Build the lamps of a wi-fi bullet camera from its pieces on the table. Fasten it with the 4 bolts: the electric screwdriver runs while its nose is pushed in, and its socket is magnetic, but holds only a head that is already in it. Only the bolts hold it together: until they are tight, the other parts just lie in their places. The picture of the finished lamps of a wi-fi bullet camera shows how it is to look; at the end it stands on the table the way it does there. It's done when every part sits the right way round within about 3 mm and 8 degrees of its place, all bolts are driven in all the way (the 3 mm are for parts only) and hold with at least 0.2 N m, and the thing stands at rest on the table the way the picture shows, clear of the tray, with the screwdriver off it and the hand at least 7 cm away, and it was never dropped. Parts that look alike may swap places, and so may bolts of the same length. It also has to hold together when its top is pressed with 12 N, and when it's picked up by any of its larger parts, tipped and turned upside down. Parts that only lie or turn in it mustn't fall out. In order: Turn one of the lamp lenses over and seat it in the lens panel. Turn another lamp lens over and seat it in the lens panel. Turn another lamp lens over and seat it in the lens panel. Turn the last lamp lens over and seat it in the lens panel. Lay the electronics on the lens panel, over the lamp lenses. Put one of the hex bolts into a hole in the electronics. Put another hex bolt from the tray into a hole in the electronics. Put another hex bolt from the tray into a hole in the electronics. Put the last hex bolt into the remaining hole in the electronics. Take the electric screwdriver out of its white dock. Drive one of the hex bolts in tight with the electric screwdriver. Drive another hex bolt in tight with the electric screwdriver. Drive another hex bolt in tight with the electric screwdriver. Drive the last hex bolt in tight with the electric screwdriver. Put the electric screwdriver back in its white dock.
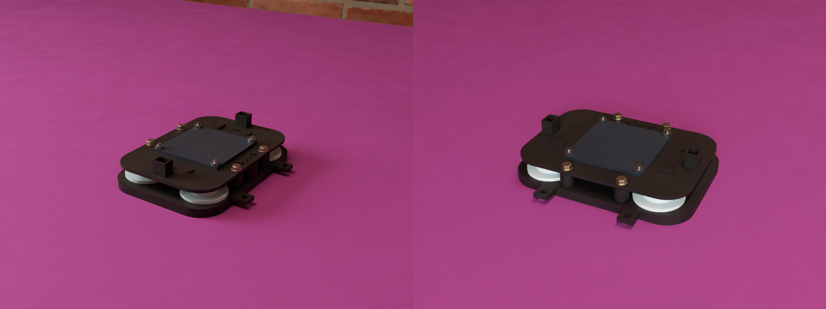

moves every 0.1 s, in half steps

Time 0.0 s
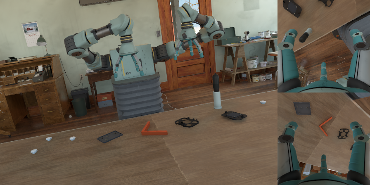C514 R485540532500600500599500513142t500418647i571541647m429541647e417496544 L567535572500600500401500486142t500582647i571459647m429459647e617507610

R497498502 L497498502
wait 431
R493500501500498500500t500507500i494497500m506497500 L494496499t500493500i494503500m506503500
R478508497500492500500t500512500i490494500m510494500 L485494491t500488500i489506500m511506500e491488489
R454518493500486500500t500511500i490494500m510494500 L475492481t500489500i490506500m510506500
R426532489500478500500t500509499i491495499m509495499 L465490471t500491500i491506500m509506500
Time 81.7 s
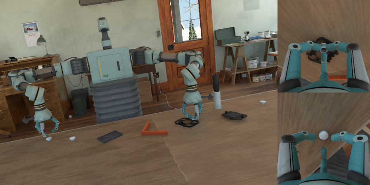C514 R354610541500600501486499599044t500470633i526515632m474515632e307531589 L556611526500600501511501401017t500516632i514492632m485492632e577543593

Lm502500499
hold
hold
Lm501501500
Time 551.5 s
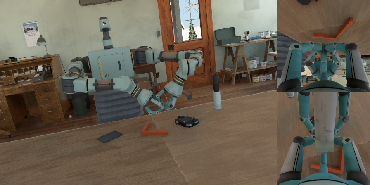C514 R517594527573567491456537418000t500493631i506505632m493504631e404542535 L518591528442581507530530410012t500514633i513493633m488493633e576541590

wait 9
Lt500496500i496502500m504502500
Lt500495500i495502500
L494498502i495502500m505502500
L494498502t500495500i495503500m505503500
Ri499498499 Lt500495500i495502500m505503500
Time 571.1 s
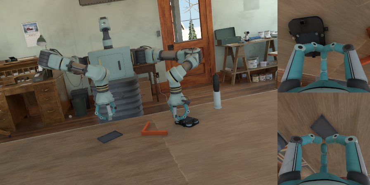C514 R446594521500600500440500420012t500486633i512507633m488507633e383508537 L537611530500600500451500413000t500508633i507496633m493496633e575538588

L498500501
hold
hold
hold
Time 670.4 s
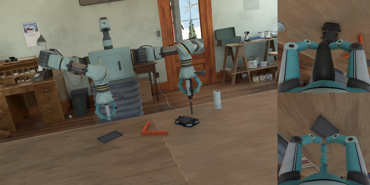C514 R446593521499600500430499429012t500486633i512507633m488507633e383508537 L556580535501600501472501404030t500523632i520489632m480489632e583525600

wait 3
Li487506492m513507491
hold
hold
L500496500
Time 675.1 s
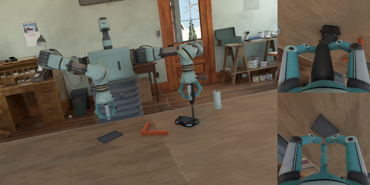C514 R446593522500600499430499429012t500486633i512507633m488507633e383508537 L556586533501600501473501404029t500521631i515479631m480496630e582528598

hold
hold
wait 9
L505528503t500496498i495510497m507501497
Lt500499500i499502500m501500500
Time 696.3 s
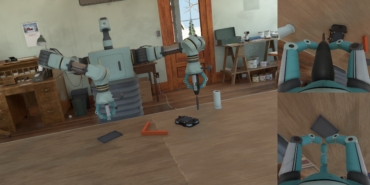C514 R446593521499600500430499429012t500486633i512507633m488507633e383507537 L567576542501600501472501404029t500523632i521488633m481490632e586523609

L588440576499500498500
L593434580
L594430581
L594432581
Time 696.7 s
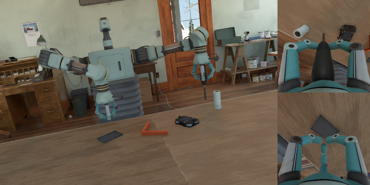C514 R446593521499600500430499429012t500486633i512507633m488507633e383507537 L581567553502600500472500404029t500523632i521488633m481490632e590521622

L592434583499500498500
L587440579
L582446573
L567466559
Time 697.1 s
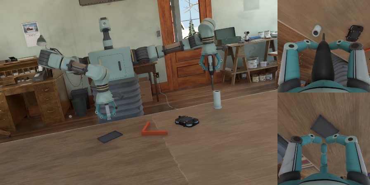C514 R446593521499600500430499429012t500486633i512507633m488507633e383507537 L595558565502600499472499404029t500523632i521488633m481490632e591521633

L546488543
L524504527
Lm511506493
hold
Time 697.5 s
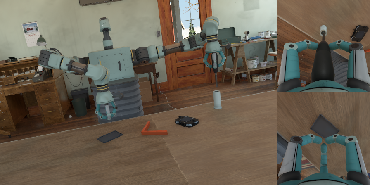C514 R446593521499600500430499429012t500486633i512507633m488507633e383507537 L601557570502600499472500404029t500523632i521488633m481490632e592523637

hold
hold
hold
L498494501
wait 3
Lm511505493
hold
hold
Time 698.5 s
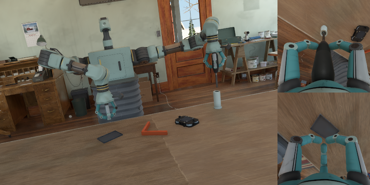C514 R446593521499600500430499429012t500486633i512507633m488507633e383507537 L602558570502600499472500404029t500523632i521488633m481490632e592523637

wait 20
L497500502
L495516504i487510490
L492532503
L494544505
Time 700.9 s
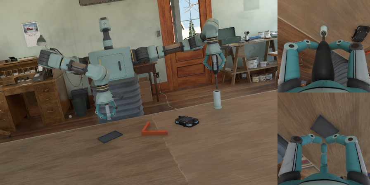C514 R446593521499600500430499429012t500486633i512507633m488507633e383507537 L601561571502600499472500404029t500523632i521488633m481490632e592523638

L494552505
L495558504
L497566502
L496576501
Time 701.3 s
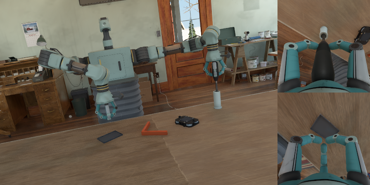C514 R446593521499600500430499429012t500486633i512507633m488507633e383507537 L601571571503600500472500404029t500523632i521488633m481490632e592526640

L496580501
L495570504
L495554504
L495538504
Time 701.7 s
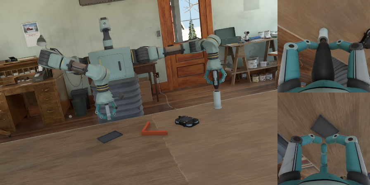C514 R446593521499600500430499429012t500486633i512507633m488507633e383507537 L601582571502600500472500404029t500523632i521488633m481490632e592529641

L495530504
L497524502
L497522502
L498512501
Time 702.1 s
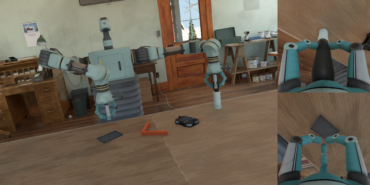C514 R446593521499600500430499429012t500486633i512507633m488507633e383507537 L601587571502600499472500404029t500523632i521488633m481490632e592530642

L498506501t500494497i491506494m507504496
Lt500499499i497502499m502501499
Lt500501500i501500500m499500500
Lt500503500i502500500m498499500
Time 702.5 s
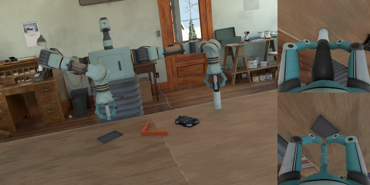C514 R446593521499600500430499429012t500486633i512507633m488507633e383507537 L601588571502600499472500404033t500524633i522486634m480489633e592530642

Lt500504500i503499500m497499500
Lt500505500i504498499m495497499
Lt500509503i512494507m487493506
Lt500511509i512494510m487492510
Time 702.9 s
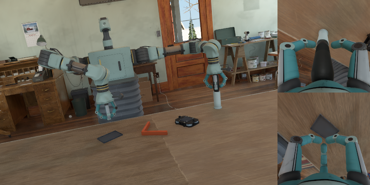C514 R446593521499600500430499429012t500486633i512507633m488507633e383507537 L601588571502600499472500404050t500531634i530483637m472484636e592530642

Lt500512510i509495509
Li503498504
Lt500506504
Lt500501501
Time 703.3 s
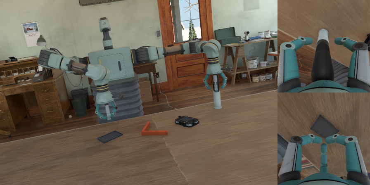C514 R446593521499600500430499429012t500486633i512507633m488507633e383507537 L601588571502600499472500404067t500542644i536479643m464480643e592530642

Lt500499499
Lt500499499
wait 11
L497494502
L498482501
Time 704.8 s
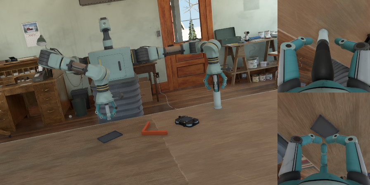C514 R446593521499600500430499429012t500486633i512507633m488507633e383507537 L601588571502600499472500404066t500541643i536479643m464480643e592530642

L498462501
L500434500
L498410501
L498390501
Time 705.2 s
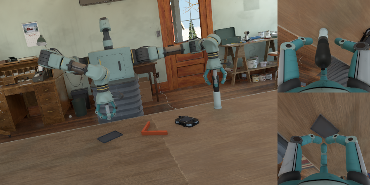C514 R446593521499600500430499429012t500486633i512507633m488507633e383507537 L601579571502600499472500404066t500541643i536479643m464480643e592529641

L500382503
L500382503
L498392504
L497412502
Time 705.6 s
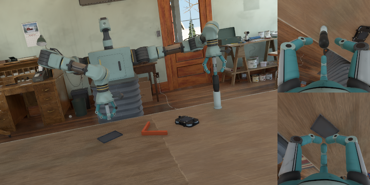C514 R446593521499600500430499429012t500486633i512507633m488507633e383507537 L601562571502600499472500404066t500541643i536479643m464480643e592525639

L497432502
L498458501
L498476501
hold
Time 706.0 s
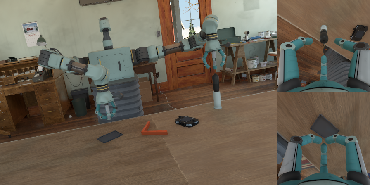C514 R446593521499600500430499429012t500486633i512507633m488507633e383507537 L601555571502600499472500404066t500541643i536479643m464480643e591523637

hold
hold
hold
hold
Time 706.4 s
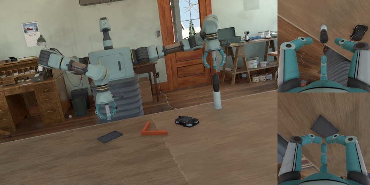C514 R446593521499600500430499429012t500486633i512507633m488507633e383507537 L601555571502600499472500404066t500541643i536479643m464480643e591522636

hold
hold
hold
hold
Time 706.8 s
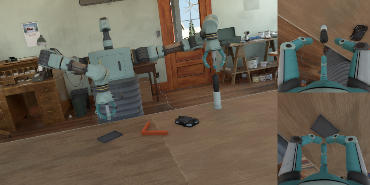C514 R446593521499600500430499429012t500486633i512507633m488507633e383507537 L601555571502600499472500404066t500541643i536479643m464480643e591522636

done
